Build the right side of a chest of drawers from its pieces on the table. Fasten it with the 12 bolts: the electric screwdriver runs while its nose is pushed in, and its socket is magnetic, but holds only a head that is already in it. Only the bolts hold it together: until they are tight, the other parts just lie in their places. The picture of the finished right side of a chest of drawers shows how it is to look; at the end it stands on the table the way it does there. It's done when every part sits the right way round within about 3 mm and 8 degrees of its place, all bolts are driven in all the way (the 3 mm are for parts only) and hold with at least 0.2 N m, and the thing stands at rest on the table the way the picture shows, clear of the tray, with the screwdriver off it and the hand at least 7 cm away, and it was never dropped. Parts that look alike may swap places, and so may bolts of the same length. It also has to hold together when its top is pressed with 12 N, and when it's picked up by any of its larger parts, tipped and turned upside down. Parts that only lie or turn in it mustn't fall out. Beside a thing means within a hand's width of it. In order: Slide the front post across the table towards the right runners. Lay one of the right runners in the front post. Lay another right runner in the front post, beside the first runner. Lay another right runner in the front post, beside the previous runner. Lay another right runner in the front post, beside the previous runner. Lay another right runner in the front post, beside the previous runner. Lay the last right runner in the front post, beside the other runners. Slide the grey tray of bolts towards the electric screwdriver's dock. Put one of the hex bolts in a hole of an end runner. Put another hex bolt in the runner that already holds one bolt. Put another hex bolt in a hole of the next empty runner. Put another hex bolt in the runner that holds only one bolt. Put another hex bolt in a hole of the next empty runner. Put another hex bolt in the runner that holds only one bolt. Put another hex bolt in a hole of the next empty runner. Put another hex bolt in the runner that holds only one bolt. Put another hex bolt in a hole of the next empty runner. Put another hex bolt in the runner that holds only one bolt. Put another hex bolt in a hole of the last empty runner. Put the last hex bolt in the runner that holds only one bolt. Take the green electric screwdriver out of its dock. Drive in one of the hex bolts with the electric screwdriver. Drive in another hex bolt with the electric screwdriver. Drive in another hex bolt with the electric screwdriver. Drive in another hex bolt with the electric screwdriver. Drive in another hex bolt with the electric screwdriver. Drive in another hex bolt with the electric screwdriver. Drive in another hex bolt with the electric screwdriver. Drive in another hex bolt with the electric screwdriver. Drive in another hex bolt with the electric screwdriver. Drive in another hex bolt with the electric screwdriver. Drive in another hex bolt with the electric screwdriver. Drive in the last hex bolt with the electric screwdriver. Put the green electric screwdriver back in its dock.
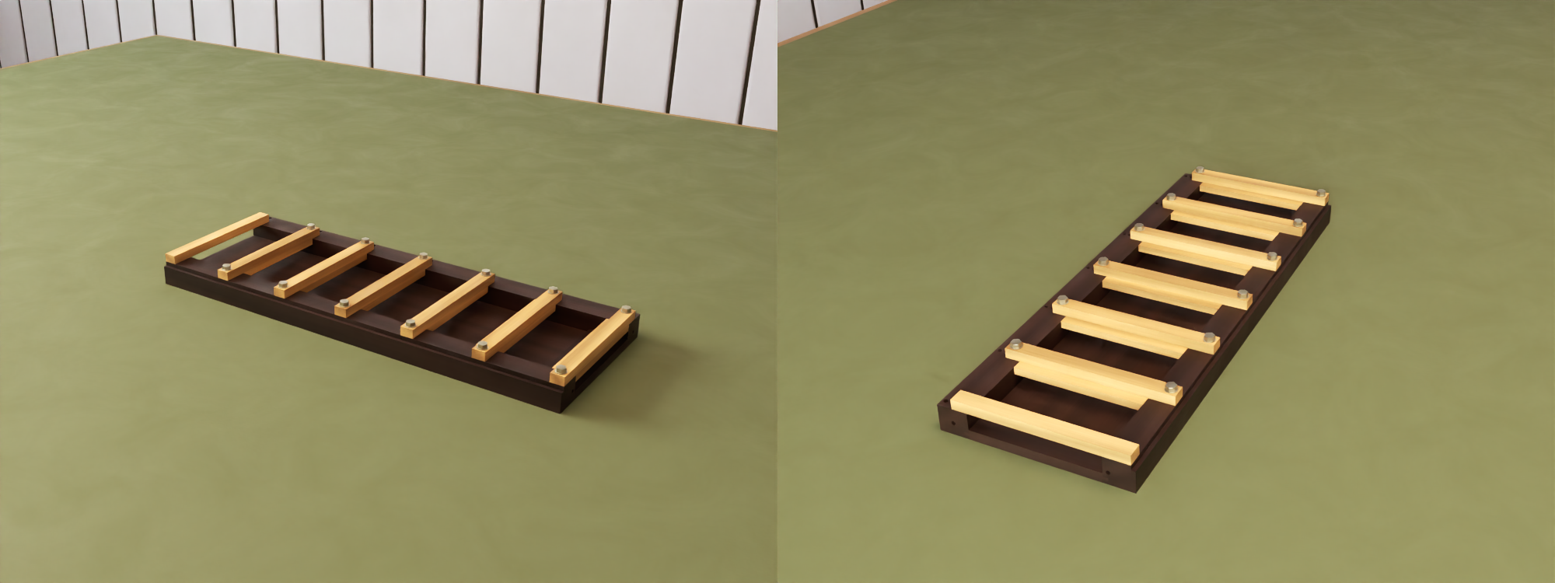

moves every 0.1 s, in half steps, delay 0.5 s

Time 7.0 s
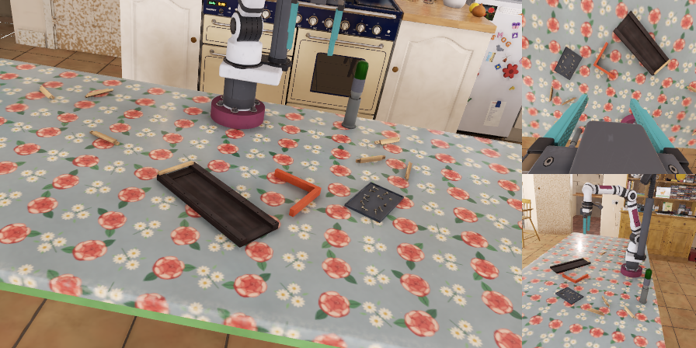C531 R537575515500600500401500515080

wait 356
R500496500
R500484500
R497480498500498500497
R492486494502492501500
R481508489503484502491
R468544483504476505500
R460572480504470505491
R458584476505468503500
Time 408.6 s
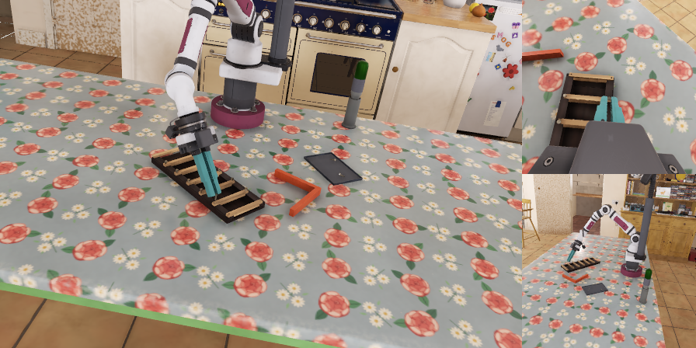C531 R493650475538583460425503434006

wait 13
R500502500
R500506500503500499500
R499508497
R499506497
R500504500
R500504500
R500504500
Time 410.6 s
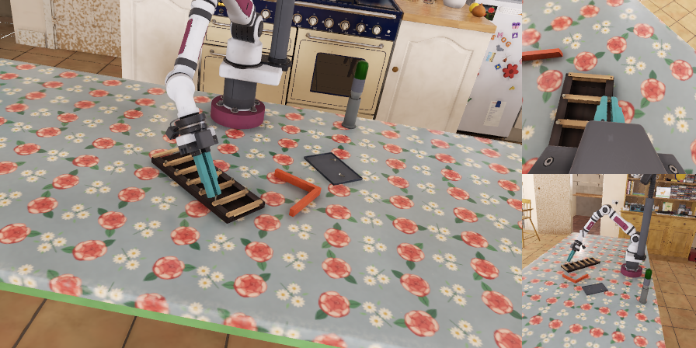C531 R493651475538584461425503434006

hold
hold
hold
hold
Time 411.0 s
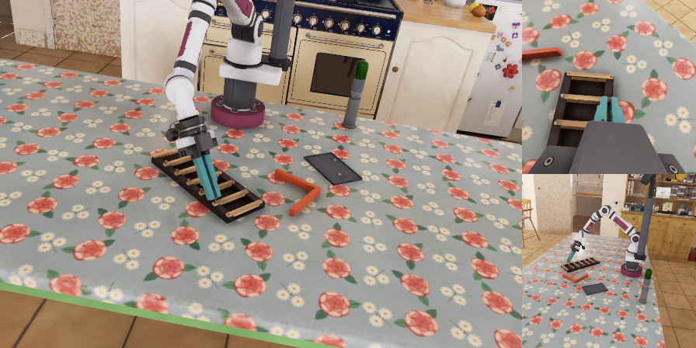C531 R493652474538584461425504434006

hold
R500502500
R499504502
R499506502
R500506500
R500504500
R500504500
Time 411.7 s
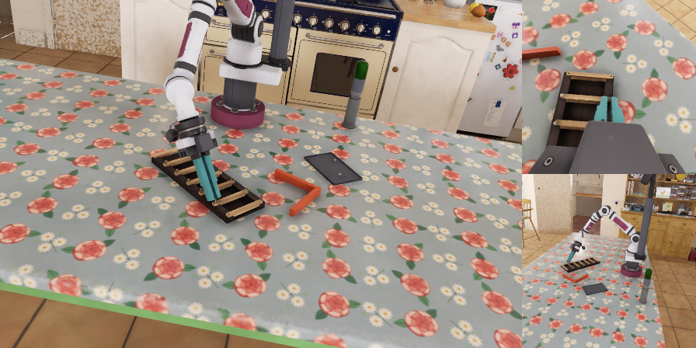C531 R493652474538584461425504434006

hold
hold
hold
hold
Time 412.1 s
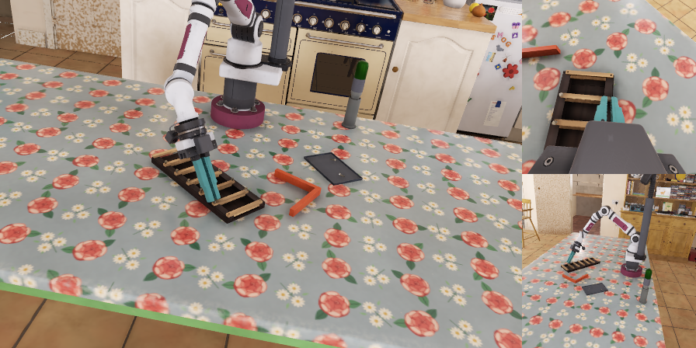C531 R493653474538584461425504434006

hold
hold
R499502502
hold
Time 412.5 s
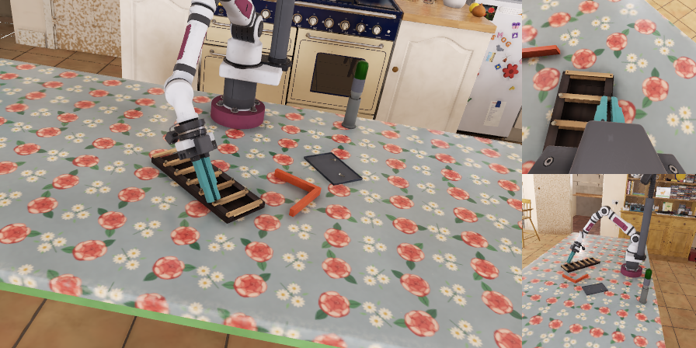C531 R493654474538584461425504434006

hold
hold
hold
hold
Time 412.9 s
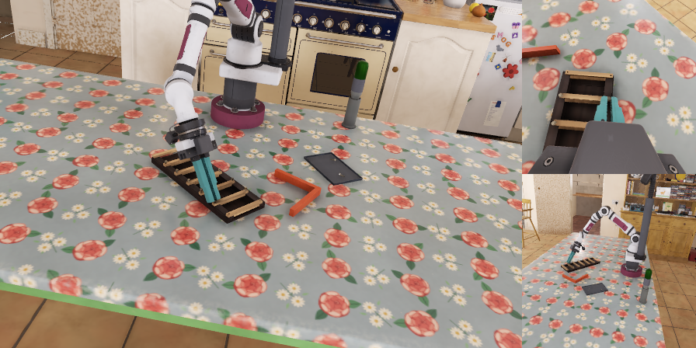C531 R493654474538584461425504434006

R499502502502500501506
hold
hold
hold
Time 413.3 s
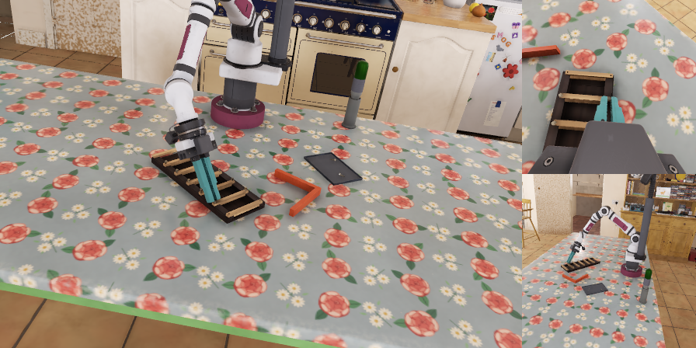C531 R493654474538584461425504434006

hold
R500496500
R500492500
R499482502
R501470503
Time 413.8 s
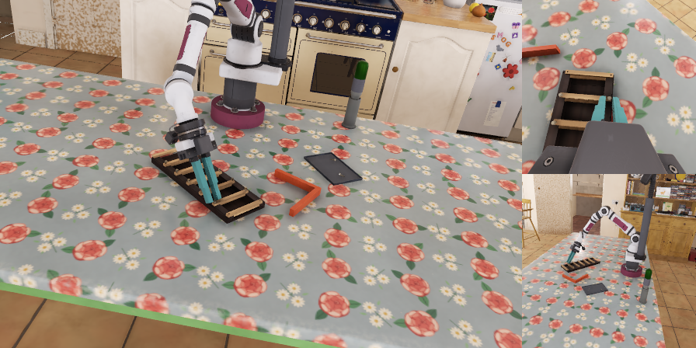C531 R493654474538584461425504434012

R510466507503508495500
R521468512509516487500
R534480518516528477500
R547494527522538467500
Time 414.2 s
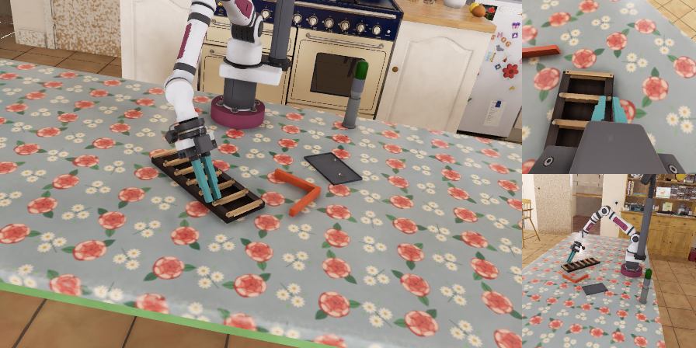C531 R493653475538584461425504434012

R555502533527546463500
R558502532530548463500
R558502532531548461500
R559504535533548462500
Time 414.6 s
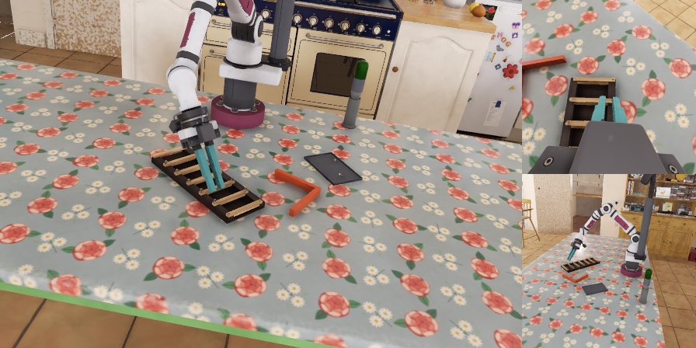C531 R496646477540583461420512442012

R560506536535546463500
R563506535536546464500
R563506535536546464500
R563506538538546465500
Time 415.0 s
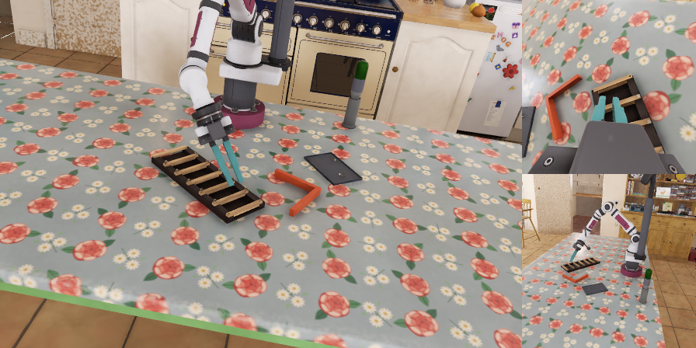C531 R508646484549579462413543478012

R568506539540546467500
R570506540541544468500
R570508543543544469500
R572506544542544470500
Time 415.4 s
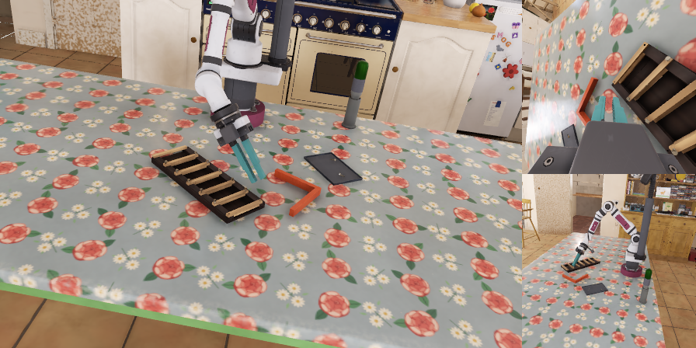C531 R521647492556575463428565523012

R575506546544546472500
R577508547544546472500
R577508547544544472500
R577506547544542474500
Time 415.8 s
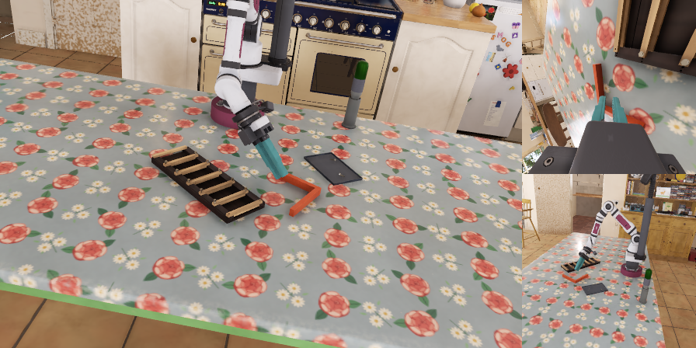C531 R536649501560571465460565564012

R578504548543542476500
R580504549540540476500
R570510543535534480500
R554516532526524486500
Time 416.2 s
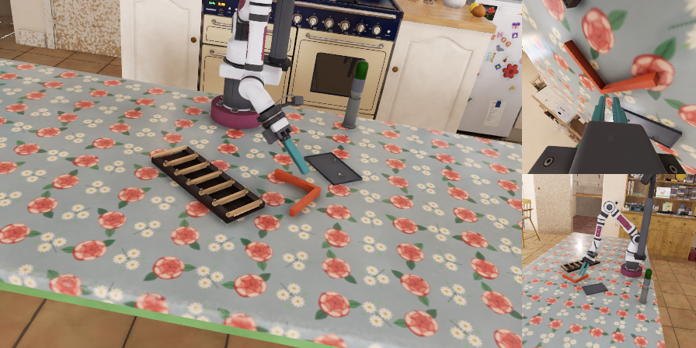C531 R552650511563570466501544590012

R534518518516514491500
R514514507506506495500
R503510502
hold
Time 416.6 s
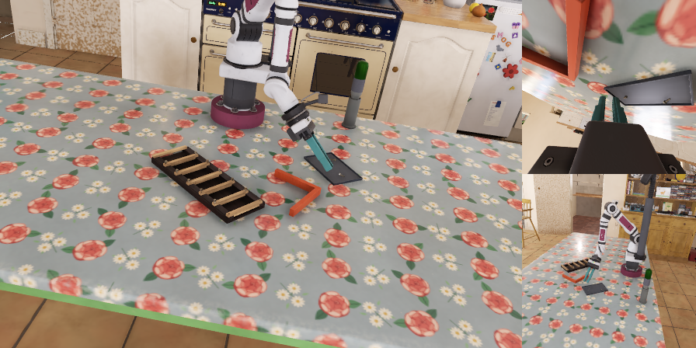C531 R569651522564570467535511593012

hold
hold
hold
hold
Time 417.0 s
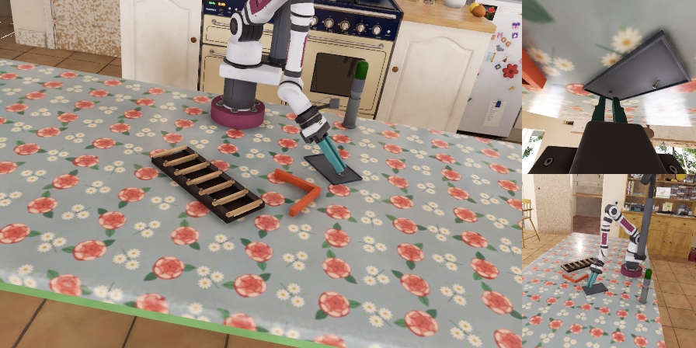C531 R575655525564570468545499589012

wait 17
R500502500
R502508501500502500500
R502512501
R500512500500502500500
R500510500
R500506500
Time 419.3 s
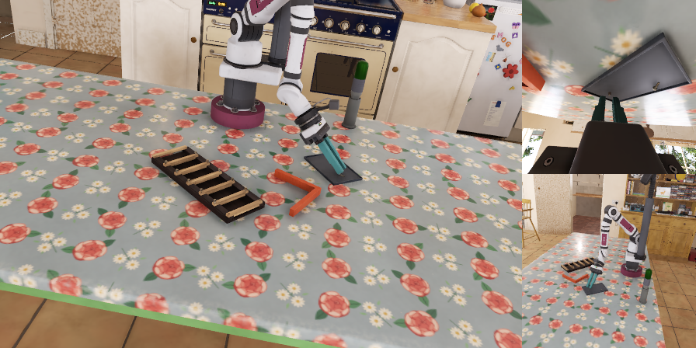C531 R575655525565569468545500590012

R500504500500500500497
hold
R500504500502500501497
R500504500502500501497
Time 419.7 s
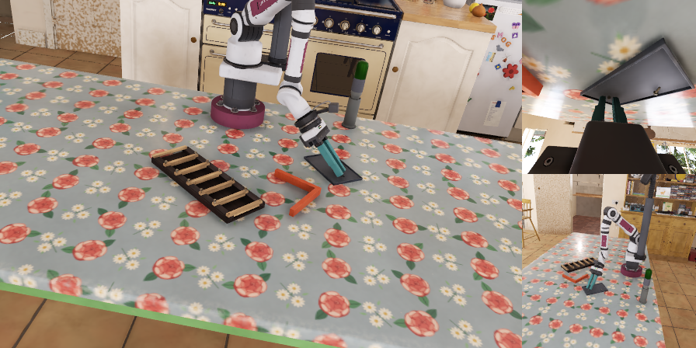C531 R575658525564569467546499589012

hold
hold
hold
hold
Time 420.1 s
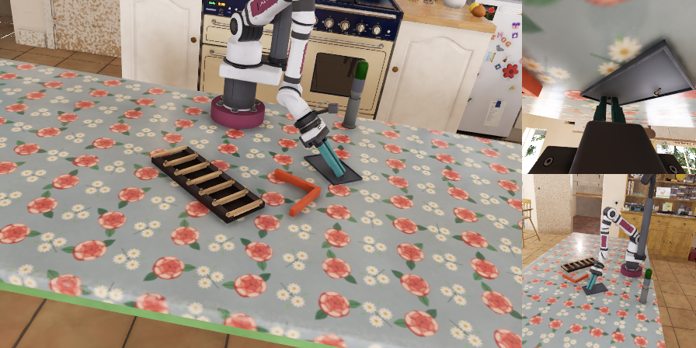C531 R575658525564569467546499589008

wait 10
R499498502
R499488502
R500470500
R502454501
R493452496496496502500
R481456485488490507500
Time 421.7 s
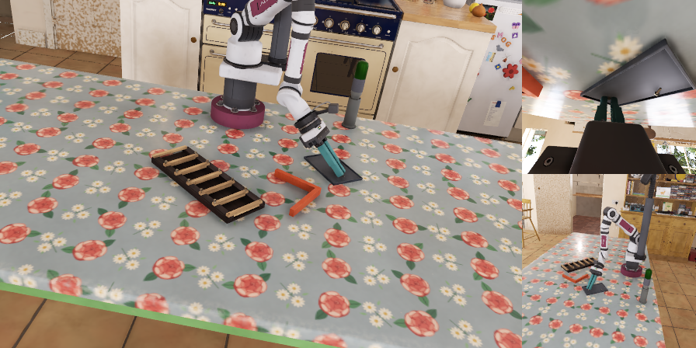C531 R575658525564569467546499589006

R465470469480478511500
R444486455470466516500
R429496447461460522500
R426498445457458524500
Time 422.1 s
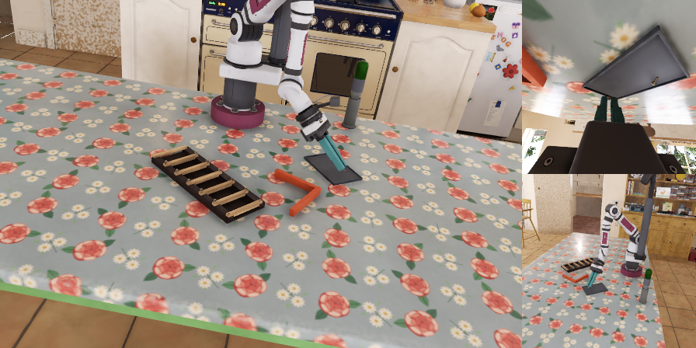C531 R575650525564570467546500589006

R428500442456456526500
R433500442455454527500
R434500443456454528500
R435502446456454528500
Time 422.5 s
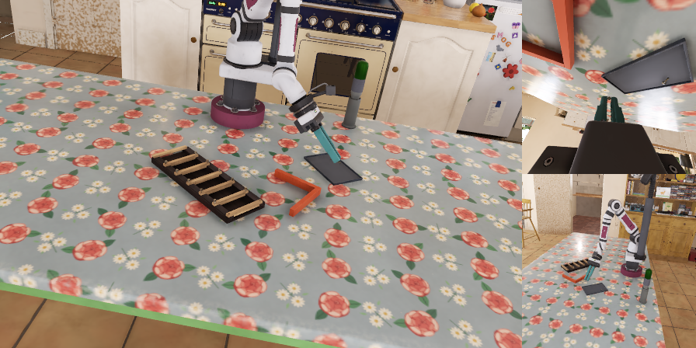C531 R565645517564570467526520594006

R437504447455454530500
R438502448457454531500
R440502450460454531500
R442502453460454533500
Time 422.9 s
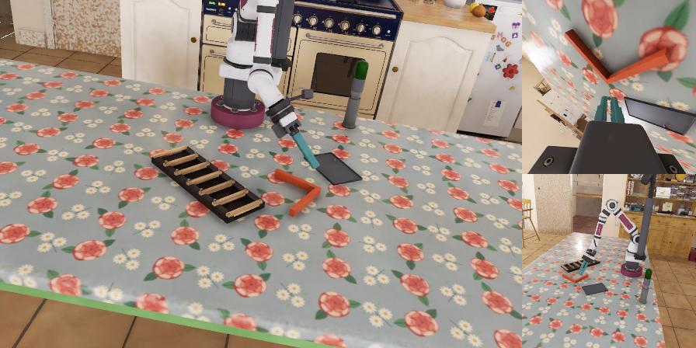C531 R550645505562570466487552584006

R444500455460454533500
R445500453462454535500
R447500454462454535500
R448500455464454536500
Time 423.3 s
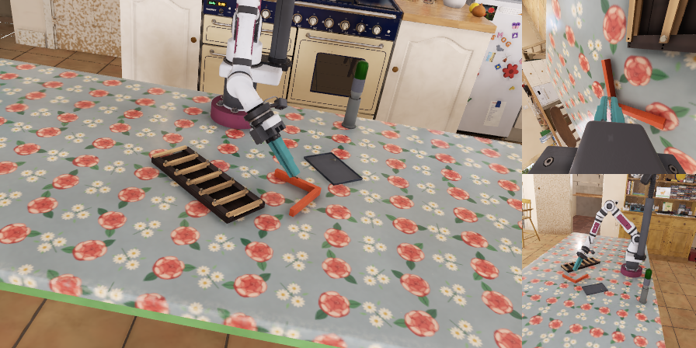C531 R536645493559572465449568552006

R448500455465454537500
R445498456467452538500
R444498455469452539500
R447500454470452537500
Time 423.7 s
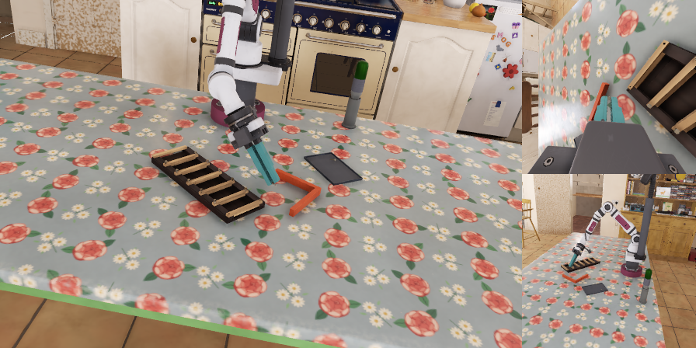C531 R523645483554576464421560509006

R452504460472458534500
R464510471478466529500
R476518481487478520500
R488522492493492510500
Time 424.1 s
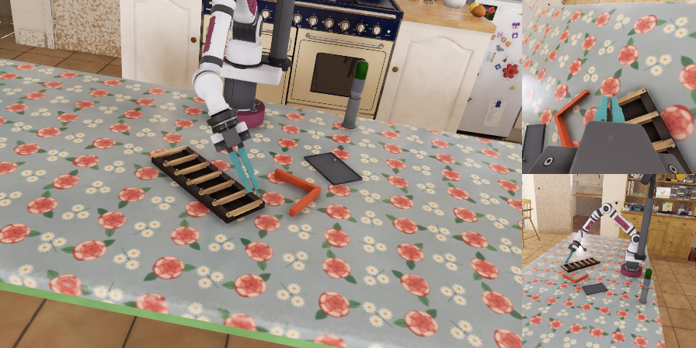C531 R511645473546580462413534464006

R498522499498498503500
R502516501
R502510501
hold
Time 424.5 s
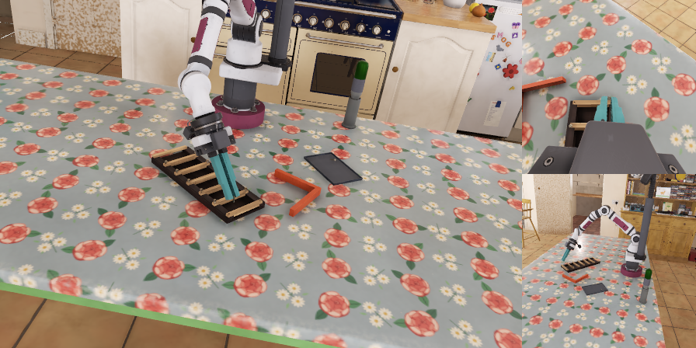C531 R501646465539583460423505436006

hold
hold
hold
hold
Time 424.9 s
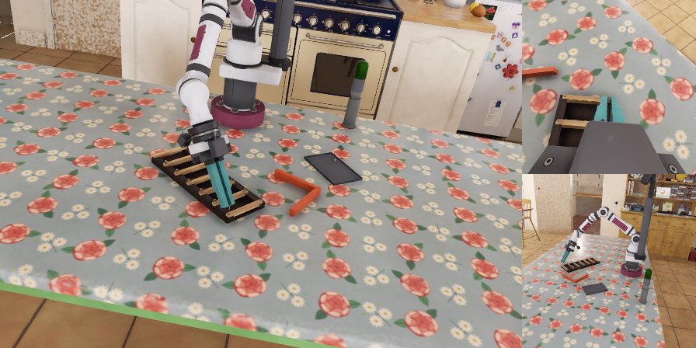C531 R501650465538583460425502434006

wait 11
R500502500498500499500
R500506500499500497500
R502508501
R503506499499500497500
R501506498
R500506500
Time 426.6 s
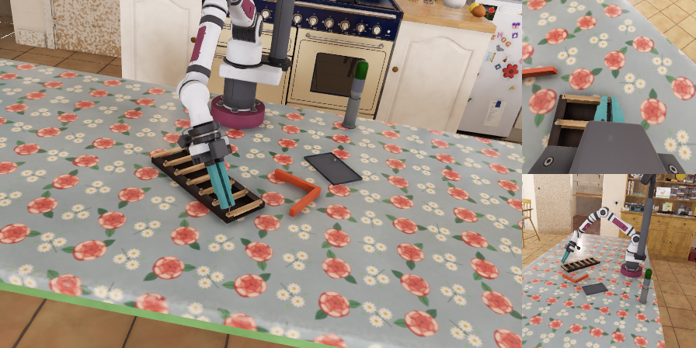C531 R501650465538583459425502434006

R500504500
R500506500
hold
hold
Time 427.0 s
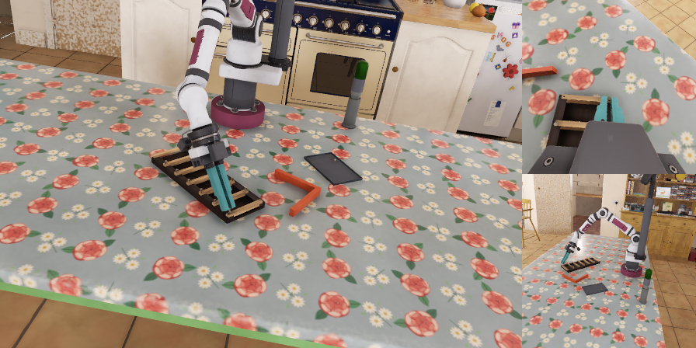C531 R501652465540582459425504434006

hold
hold
hold
hold
